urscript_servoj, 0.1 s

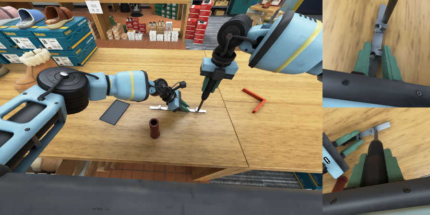R joints 126 34 -91 89 -84 93 65, 558 -179 934, -2 1 -100, -17 -99 0, 27. L joints 114 7 -115 67 -36 30 -67, 565 -117 782, -1 -74 -67, -100 2 -1, 19. Torso joints 365. Base. Camera 202 4 1258, 60 3 -80, 5 -100 0
servoj([2.1989, 0.5978, -1.5853, 1.5559, -1.4664, 1.6242, 1.1289]) # right
rq_move(192) # right
servoj([1.9974, 0.1172, -1.9999, 1.1651, -0.6297, 0.5292, -1.1664]) # left
rq_move(210) # left
set_torso([0.365])
set_base([0.000, 0.000, 0.0000])

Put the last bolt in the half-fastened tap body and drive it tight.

servoj([2.1890, 0.6004, -1.5898, 1.5598, -1.4740, 1.6123, 1.1296]) # right
rq_move(255) # right
servoj([1.9971, 0.1167, -1.9981, 1.1624, -0.6292, 0.5340, -1.1691]) # left
rq_move(254) # left
set_base([0.000, 0.000, -0.0001])
